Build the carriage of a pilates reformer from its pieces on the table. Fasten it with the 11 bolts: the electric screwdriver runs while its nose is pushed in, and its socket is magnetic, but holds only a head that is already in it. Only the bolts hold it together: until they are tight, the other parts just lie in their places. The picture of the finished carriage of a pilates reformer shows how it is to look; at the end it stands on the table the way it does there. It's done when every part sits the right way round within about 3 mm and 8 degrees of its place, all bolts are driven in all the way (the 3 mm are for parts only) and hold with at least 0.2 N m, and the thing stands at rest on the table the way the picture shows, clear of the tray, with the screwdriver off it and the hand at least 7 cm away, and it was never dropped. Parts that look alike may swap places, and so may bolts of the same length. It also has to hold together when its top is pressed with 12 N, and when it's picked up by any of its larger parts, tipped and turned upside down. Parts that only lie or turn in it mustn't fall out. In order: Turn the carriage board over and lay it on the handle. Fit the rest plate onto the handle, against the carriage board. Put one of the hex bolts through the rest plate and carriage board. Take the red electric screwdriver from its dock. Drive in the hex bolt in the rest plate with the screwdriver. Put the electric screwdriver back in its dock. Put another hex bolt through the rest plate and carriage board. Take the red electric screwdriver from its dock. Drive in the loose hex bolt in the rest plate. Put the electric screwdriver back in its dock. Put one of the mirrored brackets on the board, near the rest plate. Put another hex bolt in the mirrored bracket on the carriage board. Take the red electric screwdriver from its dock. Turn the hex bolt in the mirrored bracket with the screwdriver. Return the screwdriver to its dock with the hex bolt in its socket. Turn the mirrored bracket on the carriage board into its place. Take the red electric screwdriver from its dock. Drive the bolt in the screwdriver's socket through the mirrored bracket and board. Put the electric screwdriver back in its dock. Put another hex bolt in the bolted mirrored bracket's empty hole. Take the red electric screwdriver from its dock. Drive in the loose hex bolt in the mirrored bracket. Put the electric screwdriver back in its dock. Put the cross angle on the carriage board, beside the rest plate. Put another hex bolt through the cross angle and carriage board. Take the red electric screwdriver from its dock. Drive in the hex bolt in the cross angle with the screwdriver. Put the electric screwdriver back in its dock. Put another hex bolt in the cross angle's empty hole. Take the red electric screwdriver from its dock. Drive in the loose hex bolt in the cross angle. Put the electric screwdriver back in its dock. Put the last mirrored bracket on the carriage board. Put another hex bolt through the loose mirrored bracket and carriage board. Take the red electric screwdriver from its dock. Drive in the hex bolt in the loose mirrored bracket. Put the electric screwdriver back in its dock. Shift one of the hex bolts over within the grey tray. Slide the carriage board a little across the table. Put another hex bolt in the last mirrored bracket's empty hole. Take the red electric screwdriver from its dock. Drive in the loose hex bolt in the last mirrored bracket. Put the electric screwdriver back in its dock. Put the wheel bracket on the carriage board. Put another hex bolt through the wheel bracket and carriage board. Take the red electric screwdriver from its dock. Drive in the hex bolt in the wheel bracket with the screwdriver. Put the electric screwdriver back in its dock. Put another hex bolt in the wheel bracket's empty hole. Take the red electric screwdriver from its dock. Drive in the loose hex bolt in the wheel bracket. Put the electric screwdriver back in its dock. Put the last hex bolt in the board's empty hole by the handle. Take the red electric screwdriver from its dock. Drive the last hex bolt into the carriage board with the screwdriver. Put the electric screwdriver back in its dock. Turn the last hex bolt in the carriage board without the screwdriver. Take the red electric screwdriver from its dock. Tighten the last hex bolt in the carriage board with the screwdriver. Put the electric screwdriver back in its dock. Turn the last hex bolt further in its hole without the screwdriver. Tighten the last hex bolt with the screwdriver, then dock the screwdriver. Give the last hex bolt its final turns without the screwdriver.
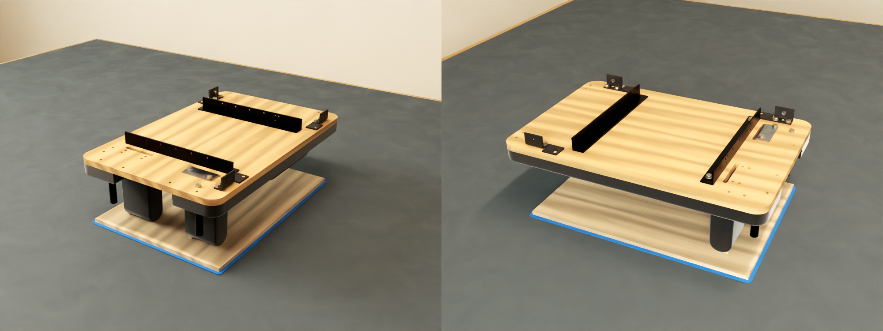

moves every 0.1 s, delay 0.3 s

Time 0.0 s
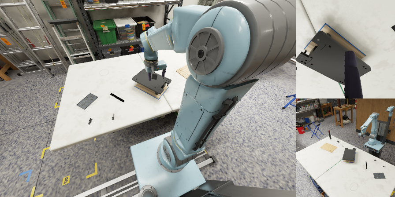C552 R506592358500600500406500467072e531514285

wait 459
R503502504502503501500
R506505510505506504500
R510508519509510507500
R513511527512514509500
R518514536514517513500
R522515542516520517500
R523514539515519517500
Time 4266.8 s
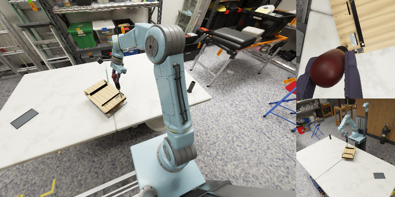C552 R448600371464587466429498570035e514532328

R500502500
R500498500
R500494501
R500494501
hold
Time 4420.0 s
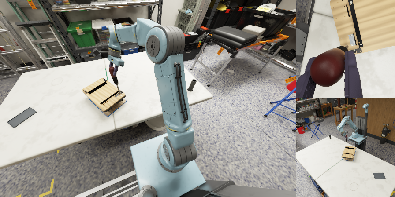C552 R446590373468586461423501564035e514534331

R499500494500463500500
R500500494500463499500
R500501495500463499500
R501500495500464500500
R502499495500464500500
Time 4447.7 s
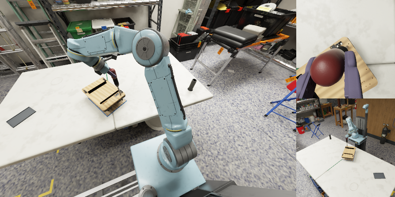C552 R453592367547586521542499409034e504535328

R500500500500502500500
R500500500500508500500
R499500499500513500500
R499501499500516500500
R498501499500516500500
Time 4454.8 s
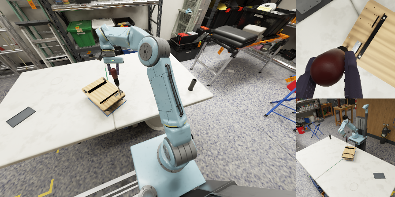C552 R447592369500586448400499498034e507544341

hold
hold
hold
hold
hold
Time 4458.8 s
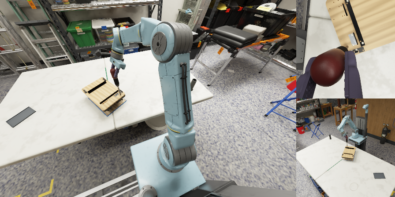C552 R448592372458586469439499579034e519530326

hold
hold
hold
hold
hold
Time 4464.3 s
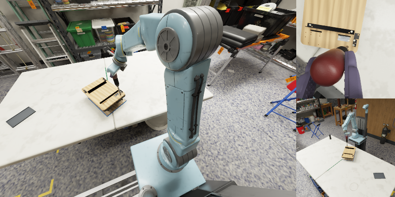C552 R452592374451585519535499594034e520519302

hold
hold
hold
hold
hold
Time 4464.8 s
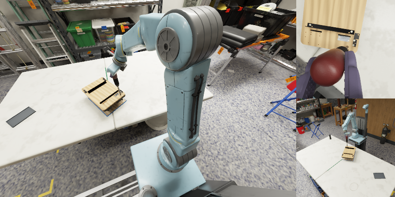C552 R452592374451585519535499594034e520519302

hold
hold
hold
hold
hold
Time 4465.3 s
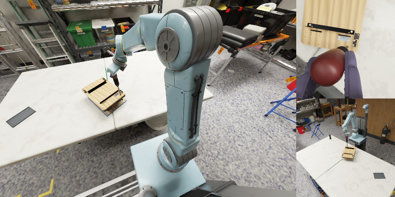C552 R452592374451585519535499594034e520519302

hold
hold
hold
hold
hold
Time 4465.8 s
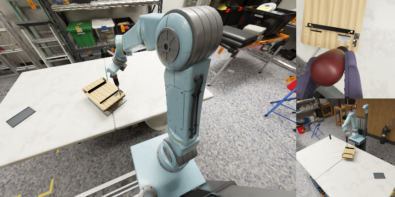C552 R452592374451585519535499594034e520519302

hold
hold
hold
hold
hold
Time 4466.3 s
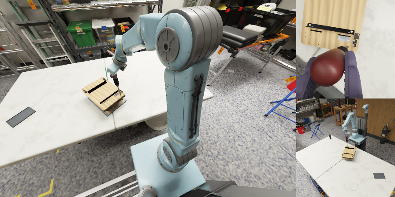C552 R452592374451585519535499594034e520519302

hold
hold
hold
hold
hold
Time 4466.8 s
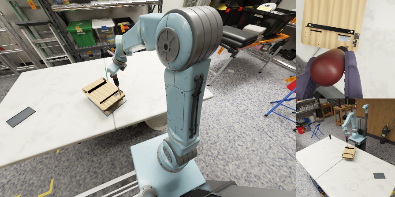C552 R452592374451585519535499594034e520519302

hold
hold
hold
hold
hold
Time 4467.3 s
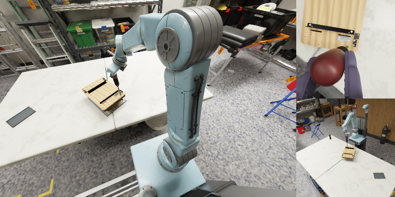C552 R452592374451585519535499594034e520519302

hold
hold
hold
hold
hold
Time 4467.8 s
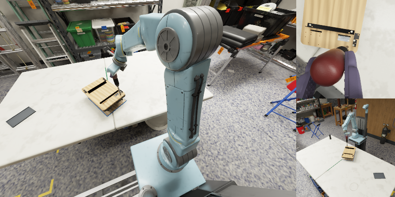C552 R452592374451585519535499594034e520519302

hold
hold
R500499500500498501500
R499498500500497501500
R499497500500497501500
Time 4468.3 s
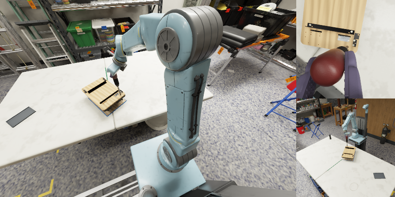C552 R452592374451585519535499594034e520519302

R500495500500497501500
R501494500500498501500
R501495500
R500497500
R499497500
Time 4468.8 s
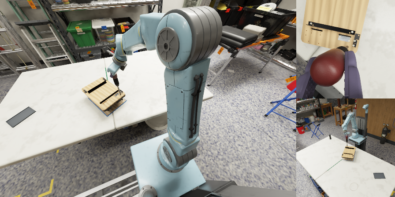C552 R451591374450585516530499595034e520519303

hold
hold
hold
hold
hold
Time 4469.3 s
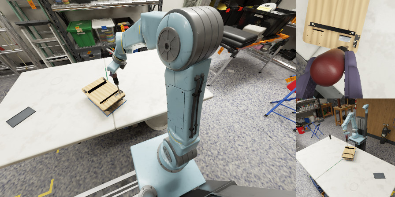C552 R451589374450585516530499595034e521519302

hold
hold
hold
hold
hold
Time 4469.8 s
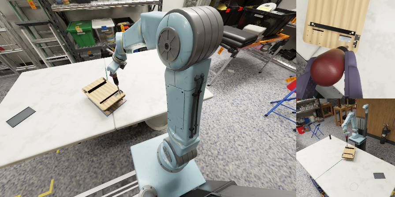C552 R451589374450585516530499595034e521519302

hold
hold
hold
hold
hold
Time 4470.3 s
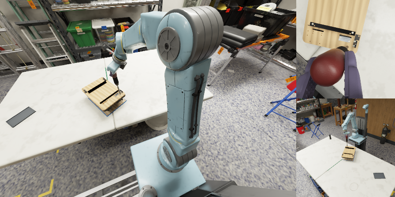C552 R451589374450585516530499596034e521519302

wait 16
R500499500500497500500
R500498500500493500500
R499498501500487500500
R498498501500481500500
R497498502500475500500
R496498501500469500500e501511530
R495498500500467500500
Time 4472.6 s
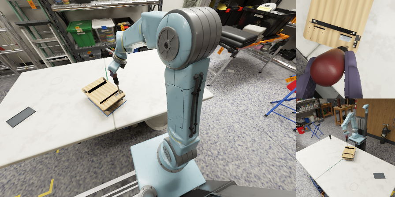C552 R451589374449585511519499598034e521520305

R495498500500466500500
R494498498500466500500
R496500498499466500500
R497500497500465500500
R497500497500466500500
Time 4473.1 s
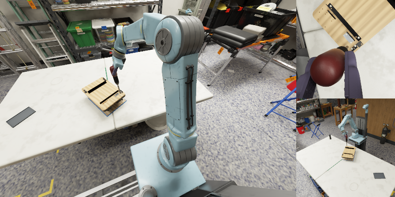C552 R449588374451585482462498593034e520526319

R497500496500467500500
R498500496500466500500
R498500496500466500500
R498500495500465500500
R498500495500465500500
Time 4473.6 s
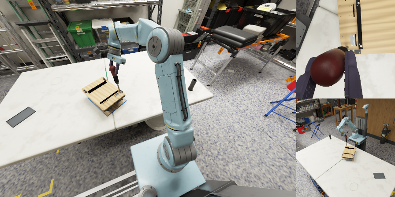C552 R447588372472586456414498551034e515536334

R500500495500465500500
R501500495500466499500
R501500495500466499500
R501499495501465500500
R503499496501465500500
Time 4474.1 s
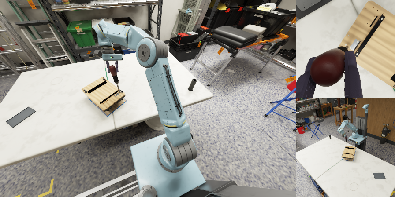C552 R447588370504586449401498488034e505546342

R504499496501466499500
R504500497501466499500
R504499498500468500500
R503499499500473500500
R503500500501479500500e502494495
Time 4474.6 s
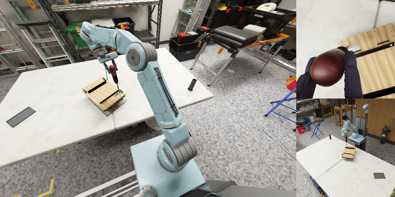C552 R448588368535586463428499430034e495547338

R502499499501485500500
R502498499500492500500
hold
hold
R500500500
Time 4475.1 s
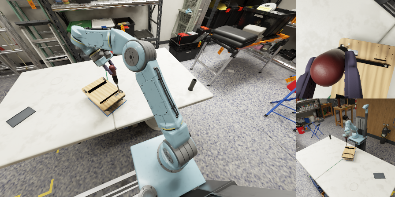C552 R450588368548586483468499405034e494544333

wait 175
R501500498
R503502495
R503503494
R502502496500500499500
R501502498
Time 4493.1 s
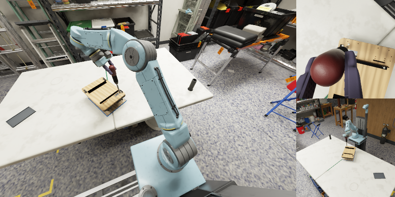C552 R450588367548586484470499405034e495543333

hold
R500500499
hold
hold
hold
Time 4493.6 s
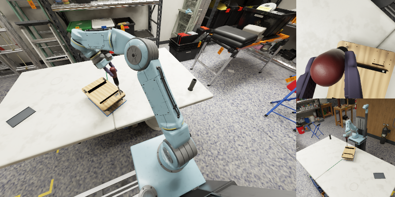C552 R451590366549586484470499405034e497542333

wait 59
R500499501
R501499503500500501500
R501500503
hold
hold
hold
hold
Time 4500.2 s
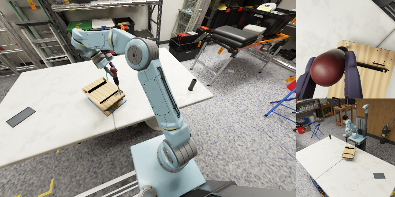C552 R451590366548586484470499405034e497542334

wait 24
R499499499500500499500
R498499498500500498500
hold
R499499500
hold
hold
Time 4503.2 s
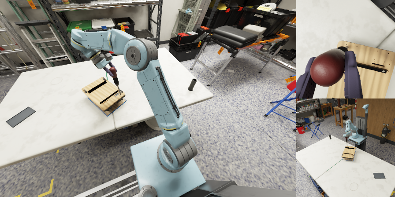C552 R451590366550585484470499405034e496543333

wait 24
R500500500
R500503500
R500506500e501506502
R500505500
hold
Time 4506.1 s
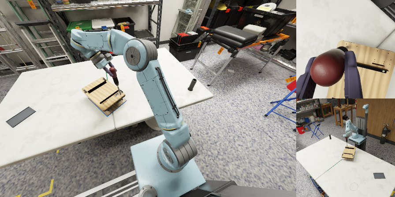C552 R451590366550585484470499405034e496543333

hold
hold
hold
hold
hold
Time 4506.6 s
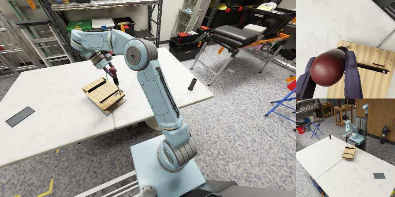C552 R451591366550585484470500405034e496543334

hold
hold
hold
hold
hold
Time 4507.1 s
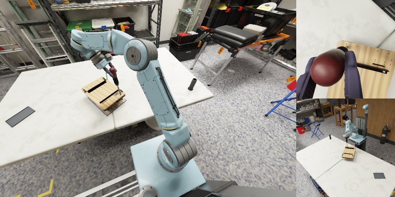C552 R451591366550585484470500405034e496543334

hold
hold
hold
hold
hold
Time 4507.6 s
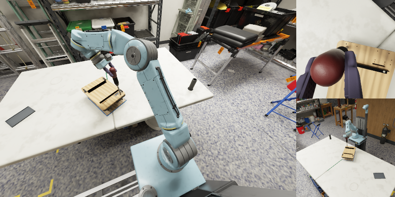C552 R451591366550585484470500405034e496543334

hold
hold
hold
hold
hold
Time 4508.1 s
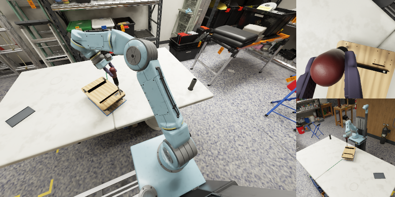C552 R451591366550585484470500405034e496543334

hold
hold
hold
hold
hold
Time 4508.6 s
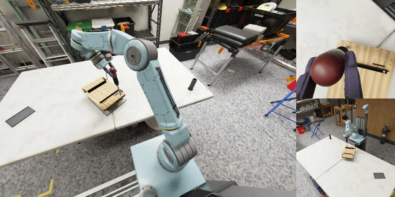C552 R451591366550585484470500405034e496543334

hold
hold
R500501500500503500500
R499501500500509500500
R498501501500514500500
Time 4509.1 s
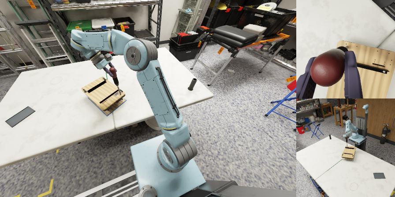C552 R451591366550585484470500405034e496543334

R497501501500517500500
R497500501500517500500
R497501502500517500500
R498501502500517500500
R498501502500516500500
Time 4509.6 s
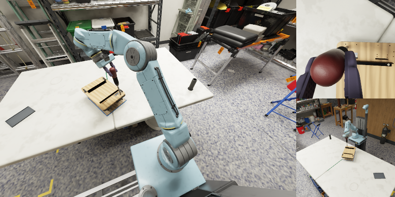C552 R450591366545585473450500414034e495545335

R498501501500516500500
R498501501500517500500e509506509
R499501502500517500500
R499501503499517500500
R499500502500516500500
